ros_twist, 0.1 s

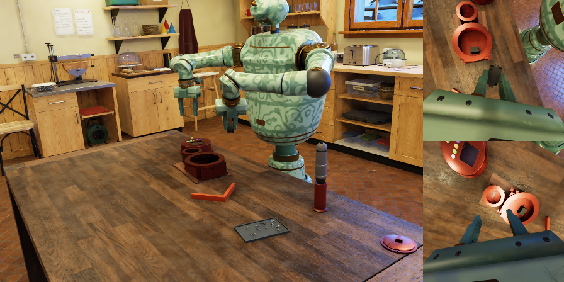R 416 -179 246, -1 -1 -100, -56 83 0, 56. L 403 120 239, -21 -40 -89, -87 50 -2, 24. Base. Camera 1225 1295 615, -51 -81 -29, -84 54 -6

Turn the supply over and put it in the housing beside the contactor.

right_twist: {linear: {x: 0.064, y: 0.035, z: -0.052}, angular: {x: -0.01, y: -0.02, z: -1.01}}
right_gripper: {position: 0.057}
left_twist: {linear: {x: -0.007, y: -0.074, z: -0.034}, angular: {x: -0.87, y: 0.38, z: 0.60}}
left_gripper: {position: 0.000}
cmd_vel: {linear: {x: 0.000, y: 0.000}, angular: {z: 0.00}}
